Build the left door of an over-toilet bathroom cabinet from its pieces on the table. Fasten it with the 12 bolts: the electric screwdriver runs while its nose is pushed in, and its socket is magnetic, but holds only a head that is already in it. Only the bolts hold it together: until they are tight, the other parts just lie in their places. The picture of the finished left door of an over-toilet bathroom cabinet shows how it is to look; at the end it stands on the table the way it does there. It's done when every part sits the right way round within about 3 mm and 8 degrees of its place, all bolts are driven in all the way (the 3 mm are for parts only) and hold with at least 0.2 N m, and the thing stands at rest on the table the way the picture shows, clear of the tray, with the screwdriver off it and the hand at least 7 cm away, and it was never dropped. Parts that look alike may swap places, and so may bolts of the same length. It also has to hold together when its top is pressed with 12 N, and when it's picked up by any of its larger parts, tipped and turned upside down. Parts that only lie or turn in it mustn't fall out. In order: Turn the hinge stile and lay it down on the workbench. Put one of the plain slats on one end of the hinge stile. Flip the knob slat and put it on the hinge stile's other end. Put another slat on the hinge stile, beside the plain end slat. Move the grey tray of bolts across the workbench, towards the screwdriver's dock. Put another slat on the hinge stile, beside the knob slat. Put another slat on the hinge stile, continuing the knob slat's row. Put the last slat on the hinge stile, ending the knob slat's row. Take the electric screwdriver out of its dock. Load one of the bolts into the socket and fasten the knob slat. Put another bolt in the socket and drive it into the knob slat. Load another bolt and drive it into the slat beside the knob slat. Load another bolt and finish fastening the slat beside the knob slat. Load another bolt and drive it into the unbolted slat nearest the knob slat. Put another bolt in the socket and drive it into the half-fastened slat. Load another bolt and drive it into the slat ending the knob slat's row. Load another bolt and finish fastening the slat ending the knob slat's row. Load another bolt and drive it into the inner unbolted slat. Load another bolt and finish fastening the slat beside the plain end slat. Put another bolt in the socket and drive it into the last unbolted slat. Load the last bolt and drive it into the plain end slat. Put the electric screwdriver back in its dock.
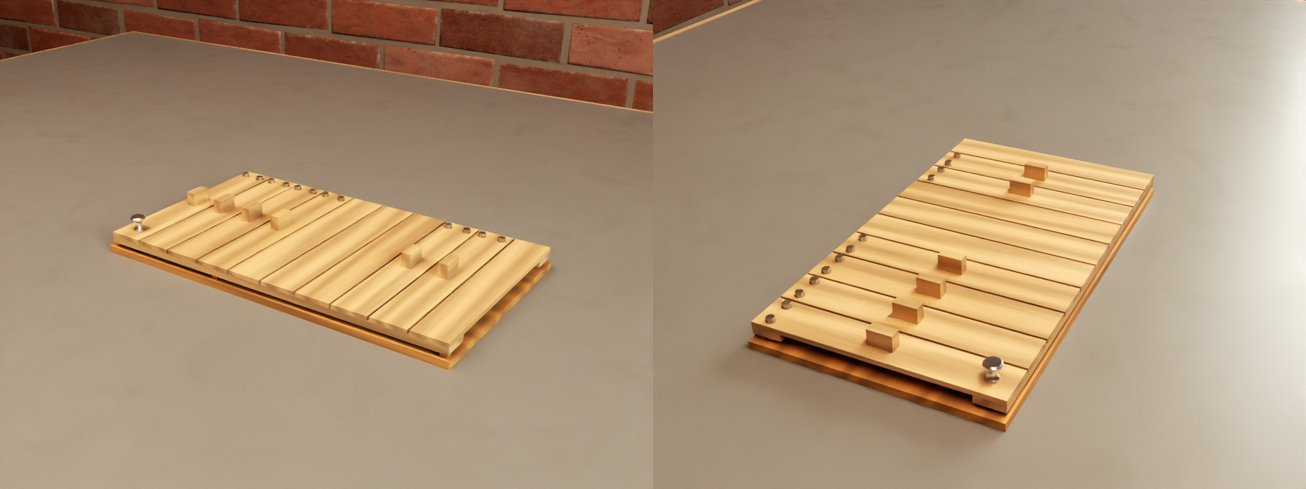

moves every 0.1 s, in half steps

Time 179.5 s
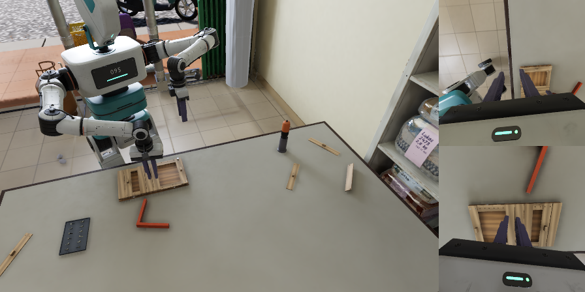C542 R418733459501600500401501489019e345646449 L452694520500600500538500408043e483626588

R419500444499506501500
R419500444499506501500
R418502443501506501500
R418504443501506501500e424492490
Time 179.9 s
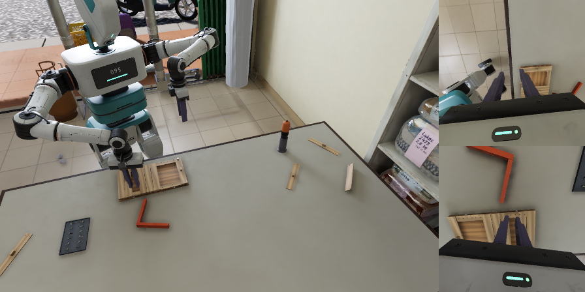C542 R400732446501600499400501494019e327646444 L452694520500600500538500408043e483626588

R419504444500506503500
R421504443499506501500
R419508444500506500500
R421506446501508501500
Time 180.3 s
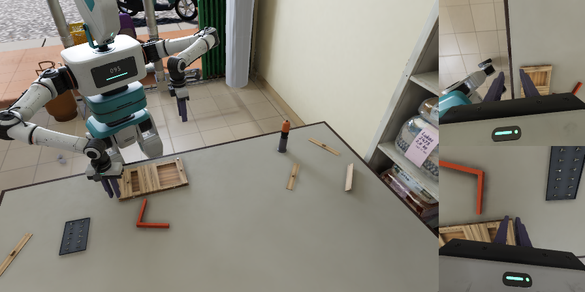C542 R382734434501600499400501498019e310645443 L452694520500600500538500408043e483626588

R421504446500508503500
R419502444499506501500
R419500444500506500500
R419500441500506500500
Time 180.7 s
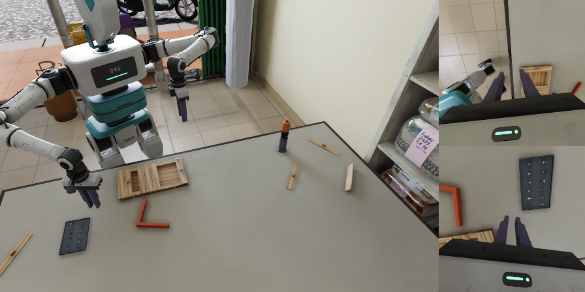C542 R364734421501600499400501504019e296646446 L452694520500600500538500408043e483625588

R419500441499506501500
R416500444499506501500
R416498444500506500500
R415502443500508500500
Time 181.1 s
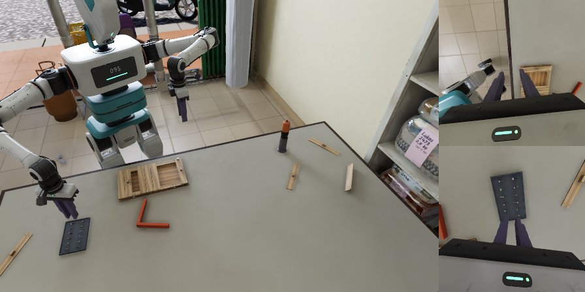C542 R348734410501600499400501508019e286646450 L452694520500600500538500408043e483625588

R418506443499508501500
R419506441499506501500
R419504441499506501500
R418500446499506501500
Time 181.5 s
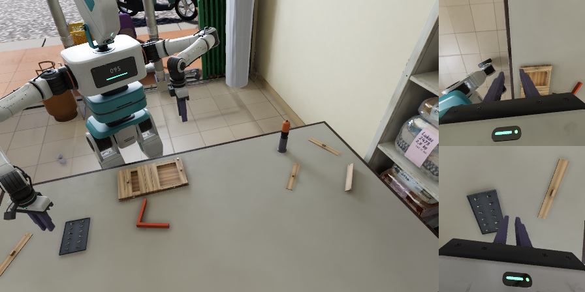C542 R328735396501600499401501513019e281647452 L452694520500600500538500408043e483625588

R418500446499506501500
R418502443500508500500
R422504444500506500500
R430504450499506501500
